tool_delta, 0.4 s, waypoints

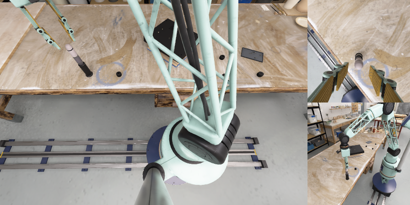R -430 387 510, 0 100 0, 70 0 71, 64. Base. Head -26 65. Camera 653, 0 91 42, 100 0 0

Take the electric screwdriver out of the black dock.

R505502575500500500500
